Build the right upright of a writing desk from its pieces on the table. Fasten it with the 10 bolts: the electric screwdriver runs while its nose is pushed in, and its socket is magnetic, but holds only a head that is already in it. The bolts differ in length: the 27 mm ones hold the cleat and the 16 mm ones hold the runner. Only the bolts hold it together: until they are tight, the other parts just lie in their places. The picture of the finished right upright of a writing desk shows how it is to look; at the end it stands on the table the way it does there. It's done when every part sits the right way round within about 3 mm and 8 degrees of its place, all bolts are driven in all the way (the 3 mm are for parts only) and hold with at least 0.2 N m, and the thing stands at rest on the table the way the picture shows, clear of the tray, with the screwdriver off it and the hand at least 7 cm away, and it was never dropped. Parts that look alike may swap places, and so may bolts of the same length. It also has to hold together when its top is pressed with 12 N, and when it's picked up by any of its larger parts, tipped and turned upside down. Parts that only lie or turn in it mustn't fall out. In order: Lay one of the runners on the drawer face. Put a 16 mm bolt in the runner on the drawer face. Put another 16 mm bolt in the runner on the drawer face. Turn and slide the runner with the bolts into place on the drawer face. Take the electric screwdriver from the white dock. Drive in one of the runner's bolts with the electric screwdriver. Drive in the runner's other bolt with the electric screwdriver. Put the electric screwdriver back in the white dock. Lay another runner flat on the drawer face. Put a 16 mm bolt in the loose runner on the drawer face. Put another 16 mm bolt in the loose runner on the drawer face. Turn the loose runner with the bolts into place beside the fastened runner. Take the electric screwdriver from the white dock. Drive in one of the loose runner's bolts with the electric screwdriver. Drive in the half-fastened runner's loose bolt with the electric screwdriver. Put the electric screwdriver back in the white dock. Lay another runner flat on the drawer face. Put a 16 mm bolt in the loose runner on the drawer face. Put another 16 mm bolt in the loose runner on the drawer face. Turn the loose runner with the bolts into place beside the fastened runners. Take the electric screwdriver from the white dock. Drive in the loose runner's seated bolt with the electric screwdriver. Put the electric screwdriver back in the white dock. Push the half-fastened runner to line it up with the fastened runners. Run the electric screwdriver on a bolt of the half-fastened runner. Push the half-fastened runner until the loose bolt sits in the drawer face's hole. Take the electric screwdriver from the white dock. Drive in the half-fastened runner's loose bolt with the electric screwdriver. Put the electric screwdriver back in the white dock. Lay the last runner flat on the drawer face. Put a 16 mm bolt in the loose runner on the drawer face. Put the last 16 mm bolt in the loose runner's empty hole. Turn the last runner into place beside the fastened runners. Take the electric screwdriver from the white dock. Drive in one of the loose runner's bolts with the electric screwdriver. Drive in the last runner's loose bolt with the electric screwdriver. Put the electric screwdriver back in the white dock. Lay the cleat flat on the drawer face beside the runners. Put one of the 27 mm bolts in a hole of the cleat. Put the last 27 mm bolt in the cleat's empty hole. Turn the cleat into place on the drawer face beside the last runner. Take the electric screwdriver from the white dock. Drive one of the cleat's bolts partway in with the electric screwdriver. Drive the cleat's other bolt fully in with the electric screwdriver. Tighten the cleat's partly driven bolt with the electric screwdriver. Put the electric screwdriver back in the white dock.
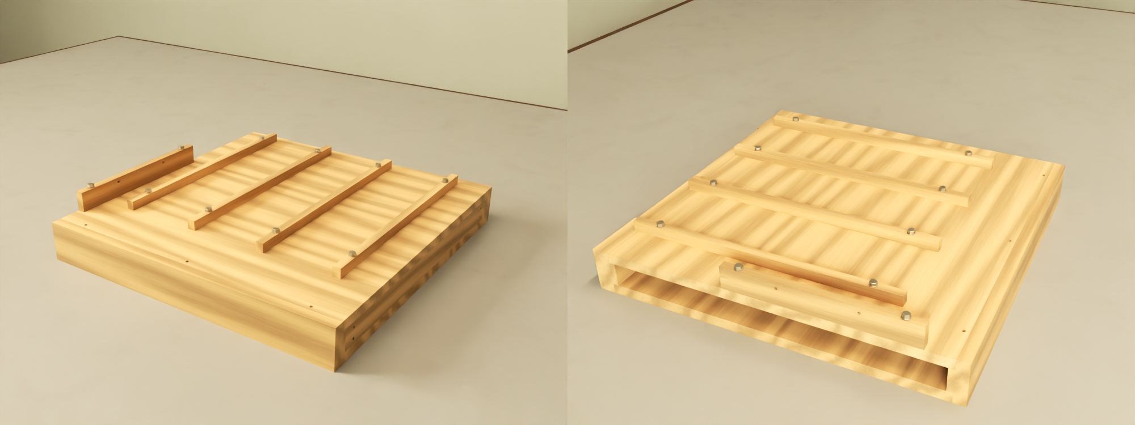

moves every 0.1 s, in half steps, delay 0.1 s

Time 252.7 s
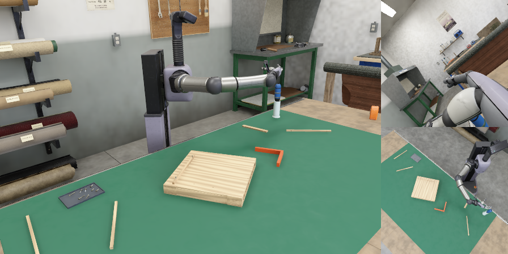C522 R615583683477492597597497523081t512489603i520588605m506589605r492534555e530590619

B525532500
B521526500
B516519500
B510512500
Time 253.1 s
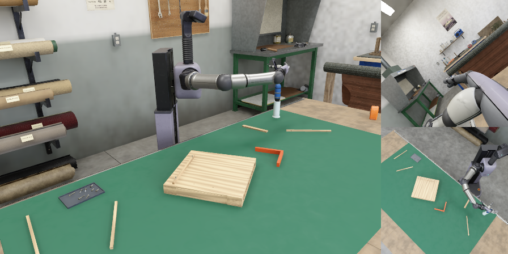C522 R628583696477492597597497523081t512489603i520588605m506589605r492534555e543590631

B504506500
hold
hold
hold
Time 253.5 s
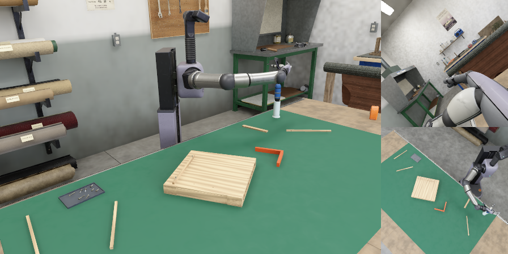C522 R631583699477492597597497523081t512489603i520588605m506589605r492534555e546590635

hold
hold
hold
hold
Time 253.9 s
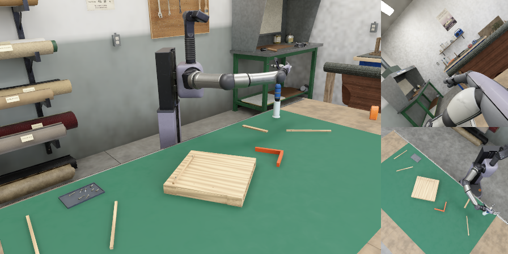C522 R631583699477492597597497523081t512489603i520588605m506589605r492534555e546590635

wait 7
R499498504
R504500508
R508502513
R512502515
R510500514500498500500
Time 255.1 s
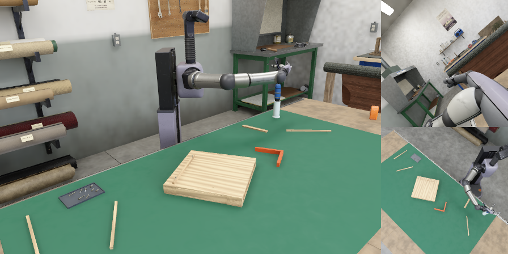C522 R632583699477492597597497523081t512489603i520588605m506589605r492534555e547590635

R507500511
hold
hold
R499498504
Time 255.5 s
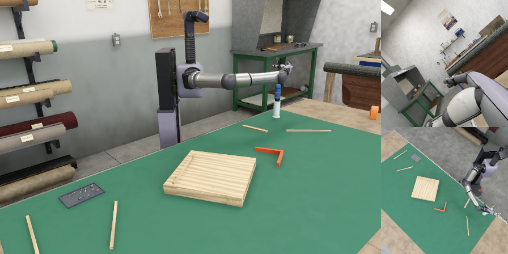C522 R633583701476492597597497524081t512489603i520588605m506589605r492534555e548590637

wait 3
Rt509505502i500499500m499500500
Rt532525501i500491499m499495498r499501505
Rt548551488i499484492m499490496r499506516
Rt539572471i500483484m499486492r498519527
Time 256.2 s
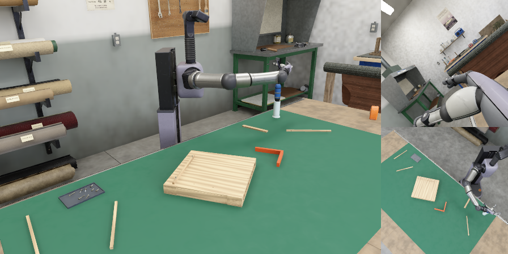C522 R633583701476492597597497524069t533502605i520581606m505586604r491534558e549590637

Rt514568464i500492486m499488492r498525526
Rt494546473i500498490r498522516
Rt490520488i500500496m500496496r500513507
Rt492508496m500498497r500509503
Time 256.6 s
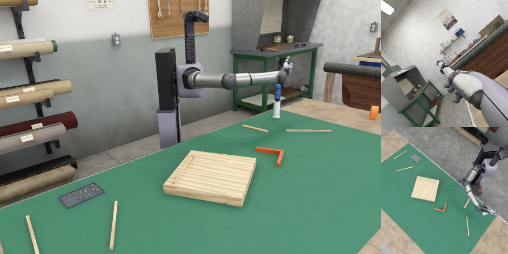C522 R633583701476492597597497524000t559575570i519568589m504572596r489559587e549590637

hold
Rt498502499
Rt500501499
Rt500501499
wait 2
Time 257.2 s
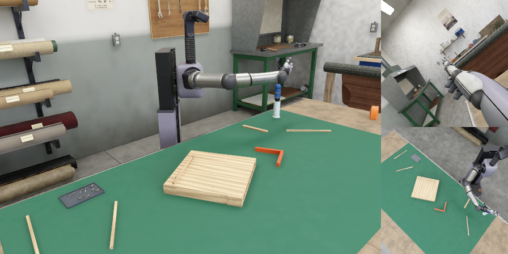C522 R633583701476492597597497524000t554580567i519567588m504570593r489565589e549590637

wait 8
R497516508
R496542513
R494574517
R495596515
R494606513
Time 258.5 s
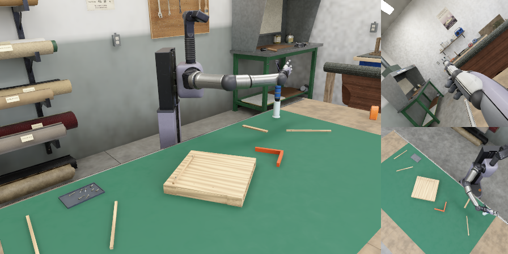C522 R633588702476492597597497524000t554580567i519567588m504570593r489565589e549593637

R493604508
R494594506
R496582505
R492566506
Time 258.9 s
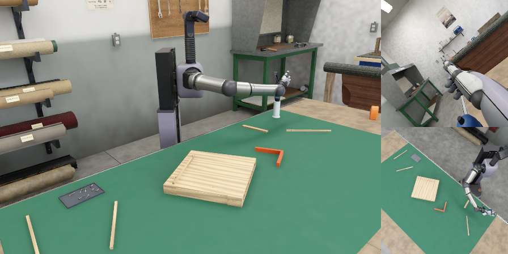C522 R632605703476492597597497524000t554580567i519567588m504570593r489565589e549600637

R485554506
R477540505
R472526503
R470514502
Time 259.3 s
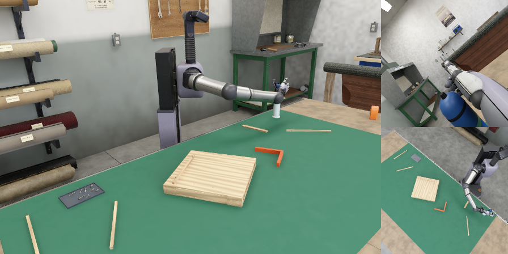C522 R631614704476492597597497524000t554580567i519567588m504570593r489565589e549605637

R470506502
R473502499
R477502499
R480500497
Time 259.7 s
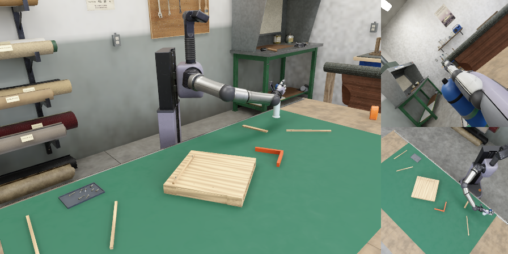C522 R626616704476492597597497524000t554580567i519567588m504570593r489565589e545606634

R482498498
R485498499
hold
hold
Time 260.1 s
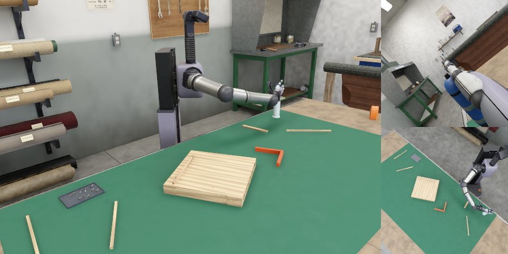C522 R624617703476492597597497524000t554580567i519567588m504570593r489565589e543606632

R497498501
hold
Rr499500500
hold
Ri500489494m500488494
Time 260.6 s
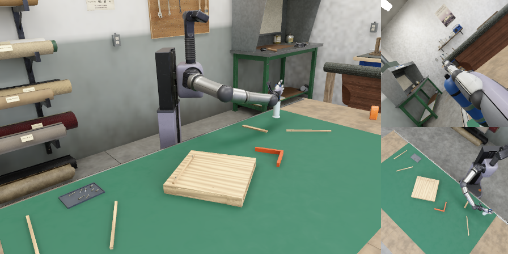C522 R623617703476492597597497524000t554580567i519567588m504570593r489566589e543605632

hold
R499498504i500493496m500488493
Ri500505503m500490492
R500500506m500492491r501500500
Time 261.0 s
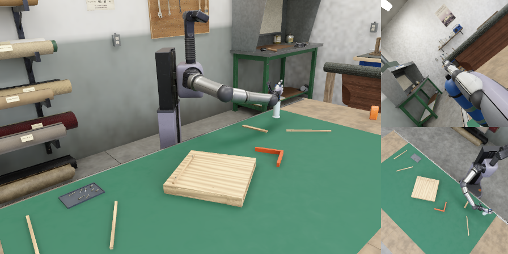C522 R623616703476492597597497524000t554580567i519559584m504557586r488566589e543605632

R502498507i500502501m500495494r501498498
R504498508i500496497m500498498r501494496
R504498508m500498497r500493496
R504500508i499495497m500497496r500494497
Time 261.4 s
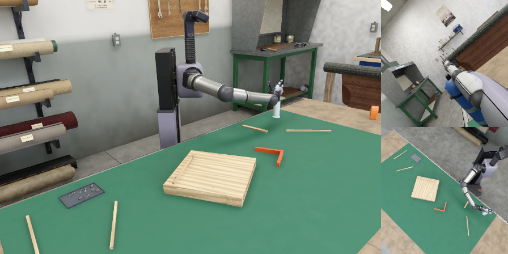C522 R624616704476492597597497524000t554580567i519561585m504553582r489562586e543606633

Ri499494496m500496496r500494496
Ri500494496m500496495r500494496
Ri500494496m500496495r500494496
Ri500496496
